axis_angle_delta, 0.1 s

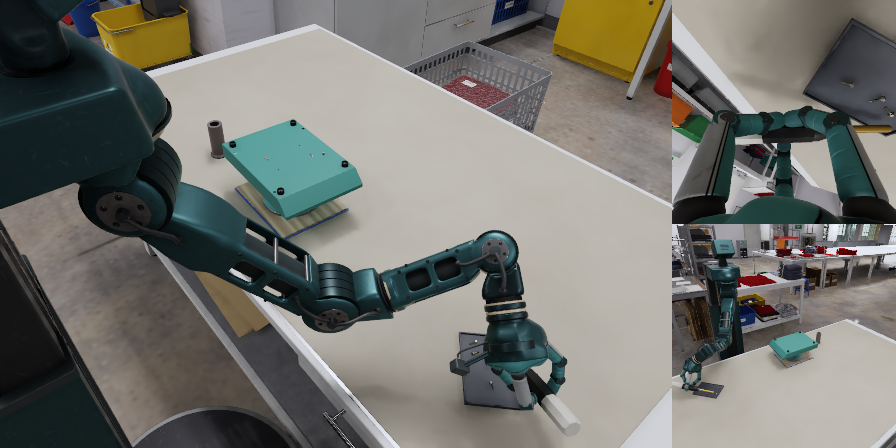R 478 -411 65, 16 -43 -89, 80 58 -14, 15, tips 0 -7 143, 7 4 144, -28 16 153. Base. Camera -33 -556 813, 46 59 -67, 79 -61 1

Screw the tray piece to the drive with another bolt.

position: 0.1 -0.1 0.1; rotation: 0.01 0.01 1.00 0.5; gripper: 0.0; thumb: 0.0 0.5 -0.3; index: -1.5 -0.9 -1.2; middle: 4.0 -2.3 -2.6
base: 0.0 0.0 0.0
